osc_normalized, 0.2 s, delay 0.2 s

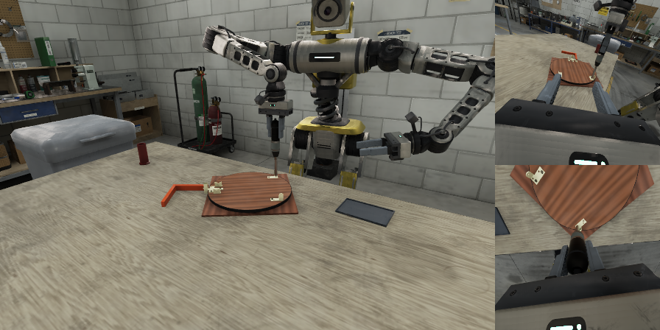R 352 -92 190, 0 0 -100, 0 -100 0, 31. L 366 205 180, 31 -94 -15, -95 -31 0, 60. Base. Camera 1280 328 481, -80 -47 -37, -49 87 -4

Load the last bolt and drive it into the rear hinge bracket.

[-0.001, 0.000, -0.022, 0.000, 0.000, 0.000, 0.62, 0.000, 0.000, 0.000, 0.000, 0.000, 0.000, -0.09, 0.000, 0.000, 0.000]
